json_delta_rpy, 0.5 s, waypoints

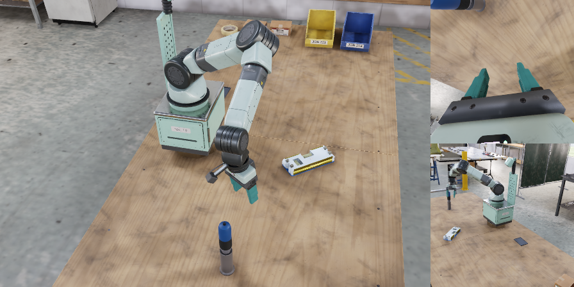R 312 -423 213, 14 10 -98, -80 59 -5, 62. Camera 523 -1309 1183, -24 72 -65, 96 27 -5

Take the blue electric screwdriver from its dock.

{"arm": {"position": {"x": -28.3, "y": -141.8, "z": 39.5}, "rotation": {"roll": -6.0, "pitch": 8.0, "yaw": 5.6}}}
